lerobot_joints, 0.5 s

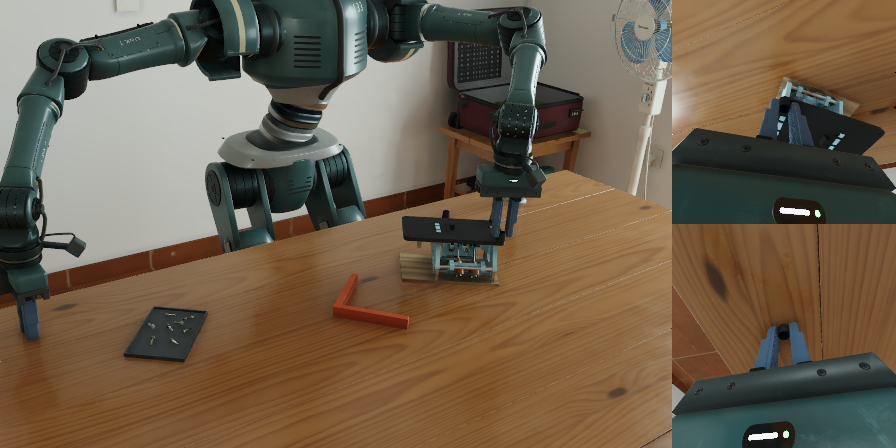R joints 41 85 -76 59 -74 58 -123, 295 -687 14, -1 0 -100, 100 3 -1, 16. L joints 95 18 -117 72 -77 68 20, 547 110 112, 0 0 -100, -50 -87 0, 15. Torso joints 394. Base. Camera 1435 -905 688, -74 53 -40, 57 82 4
{"right_j1.pos": 40.8, "right_j2.pos": 84.6, "right_j3.pos": -75.9, "right_j4.pos": 58.6, "right_j5.pos": -74.3, "right_j6.pos": 58.3, "right_j7.pos": -122.8, "right_grip.pos": 15, "left_j1.pos": 95.4, "left_j2.pos": 18.4, "left_j3.pos": -116.9, "left_j4.pos": 71.7, "left_j5.pos": -76.6, "left_j6.pos": 67.9, "left_j7.pos": 19.6, "left_grip.pos": 14, "t1.pos": 393.6, "forward.pos": 0.0, "left.pos": 0.0, "turn_left.pos": 0.0}

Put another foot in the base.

{"right_j1.pos": 41.6, "right_j2.pos": 86.4, "right_j3.pos": -75.2, "right_j4.pos": 61.1, "right_j5.pos": -75.2, "right_j6.pos": 59.4, "right_j7.pos": -121.4, "right_grip.pos": 0, "left_j1.pos": 95.4, "left_j2.pos": 18.4, "left_j3.pos": -116.9, "left_j4.pos": 71.8, "left_j5.pos": -76.6, "left_j6.pos": 67.8, "left_j7.pos": 19.6, "left_grip.pos": 24, "t1.pos": 393.7, "forward.pos": -0.1, "left.pos": 0.2, "turn_left.pos": 0.0}
